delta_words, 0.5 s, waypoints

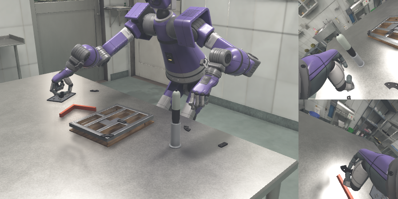R -418 529 1449, 2 100 -3, -98 1 -20, 5, tips 18 32 107, 19 60 108, 6 45 63, -10 43 56. L 195 493 1190, 0 100 1, 69 0 72, 16, tips 17 -25 106, 17 -69 107, 7 -43 74, -10 -40 66. Base. Camera 636, 0 35 94, 100 1 0

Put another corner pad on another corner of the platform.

R right 3 up 1 near 6 tipaway 0 close 5t500505497i501493496m500500500r500499501 L right 0 tipaway 0 open 1t500501501i500500500m500500500r500500500
